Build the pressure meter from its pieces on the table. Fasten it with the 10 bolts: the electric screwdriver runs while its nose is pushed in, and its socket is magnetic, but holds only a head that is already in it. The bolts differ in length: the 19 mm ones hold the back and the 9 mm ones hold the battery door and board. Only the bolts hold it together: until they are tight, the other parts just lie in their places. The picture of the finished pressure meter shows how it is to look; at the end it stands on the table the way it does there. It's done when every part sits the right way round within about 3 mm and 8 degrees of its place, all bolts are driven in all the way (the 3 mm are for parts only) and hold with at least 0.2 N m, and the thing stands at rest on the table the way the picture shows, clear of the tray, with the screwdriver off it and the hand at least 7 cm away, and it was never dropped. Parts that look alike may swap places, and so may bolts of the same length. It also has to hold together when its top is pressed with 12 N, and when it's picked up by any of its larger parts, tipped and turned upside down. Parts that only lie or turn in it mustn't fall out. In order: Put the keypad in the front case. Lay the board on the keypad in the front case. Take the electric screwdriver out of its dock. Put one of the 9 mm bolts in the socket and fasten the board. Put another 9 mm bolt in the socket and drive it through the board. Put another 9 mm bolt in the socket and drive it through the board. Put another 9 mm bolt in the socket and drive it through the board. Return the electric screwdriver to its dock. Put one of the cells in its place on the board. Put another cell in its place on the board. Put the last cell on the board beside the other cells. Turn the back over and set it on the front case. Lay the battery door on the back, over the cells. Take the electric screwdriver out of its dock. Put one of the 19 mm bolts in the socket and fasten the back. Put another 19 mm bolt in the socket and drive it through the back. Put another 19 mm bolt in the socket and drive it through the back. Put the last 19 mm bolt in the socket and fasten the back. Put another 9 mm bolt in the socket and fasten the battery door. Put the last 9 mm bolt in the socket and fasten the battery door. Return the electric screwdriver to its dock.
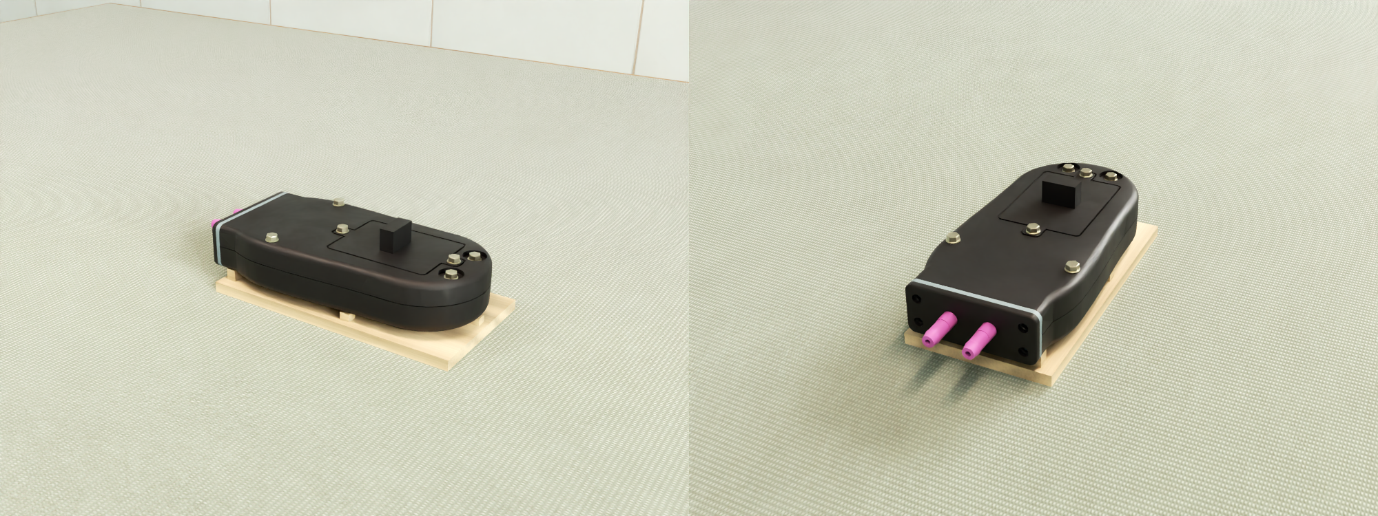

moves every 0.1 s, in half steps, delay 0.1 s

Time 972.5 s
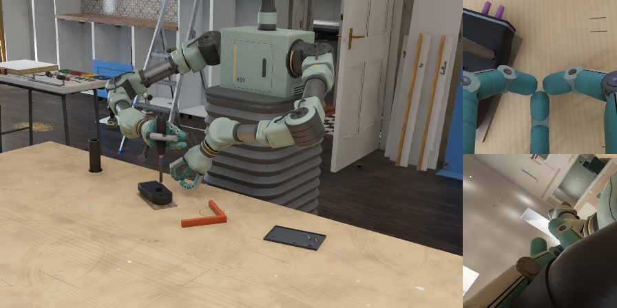C517 R462626688569502427573502569026t500527635i512512655m484508656e402609796 L462665706442577527528488595008t500512632i510494632m489494633e552603651

R500518502t501508493m501497499
R500518502t501508493i502497500m502497499 L500498500
R500520502t501508493i503497500
Rt501508493
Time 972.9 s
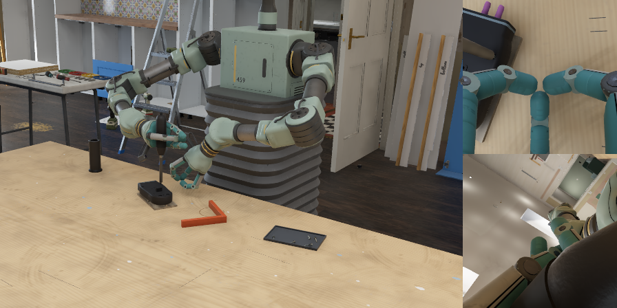C517 R462626688569502427573502569026t500527635i513514656m485507655e402609796 L462665706442577527528488595008t500512632i510494632m489494633e552603651

R499522504t501508493i500495500
R499522504t501508493
R499524504t501508493
R498526502t501508493i501495500m501498500
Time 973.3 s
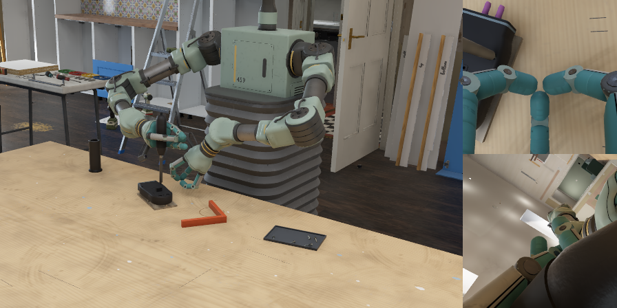C517 R462627688569503427573502569027t500527635i515514656m485507655e402609796 L462665706442577527528488595008t500512632i510494632m489494633e552603651

Rt501508493i500495499
Rt501508493i499494499m501498500
Rt501508493i501495499
R499524504t501508493i499494499m502498499
